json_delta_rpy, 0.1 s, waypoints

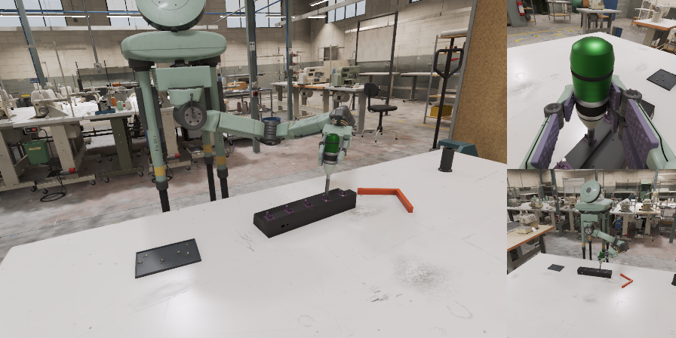R 732 284 177, 67 -69 -26, -70 -71 7, 37. Base. Camera 1355 -198 429, -87 35 -34, 39 92 -6

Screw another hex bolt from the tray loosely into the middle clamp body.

{"arm": {"position": {"x": -0.6, "y": 0.3, "z": -0.3}, "rotation": {"roll": 0.7, "pitch": -0.4, "yaw": -0.5}, "grip": 0.17}, "base": {"forward": 0.3, "left": -0.2, "turn_left": 0.0}}
